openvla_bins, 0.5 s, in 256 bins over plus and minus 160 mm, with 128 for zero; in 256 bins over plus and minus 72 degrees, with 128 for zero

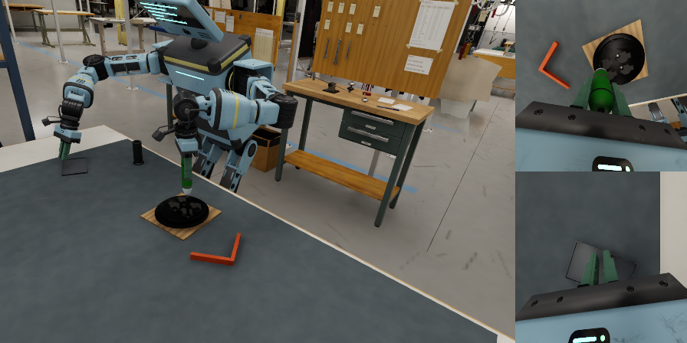R -812 -63 1343, -28 95 15, -85 -32 42, 10. L -223 -1 1010, -9 88 47, -38 -46 80, 33. Base. Camera 1466, 10 -88 -47

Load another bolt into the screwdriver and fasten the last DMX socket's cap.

128 128 128 128 128 128 23 130 129 128 128 128 128 0 128 128 128
